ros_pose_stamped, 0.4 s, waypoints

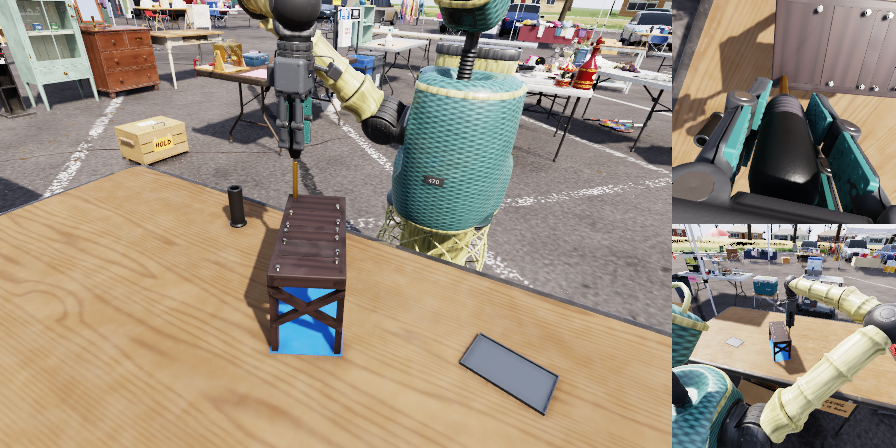R 641 -217 326, 1 -1 -100, 97 24 0, 33. Base. Camera 1244 162 564, -77 -36 -53, -45 89 5
pose: {position: {x: 0.6412, y: -0.2172, z: 0.3256}, orientation: {x: 0.617, y: 0.787, z: -0.002, w: 0.006}}
gripper: {position: 0.0331}
base: {forward: 0.0000, left: 0.0000, turn_left: 0.000}

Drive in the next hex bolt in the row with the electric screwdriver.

pose: {position: {x: 0.6442, y: -0.2164, z: 0.3449}, orientation: {x: 0.617, y: 0.787, z: -0.002, w: 0.003}}
gripper: {position: 0.0233}
base: {forward: 0.0000, left: 0.0001, turn_left: 0.000}
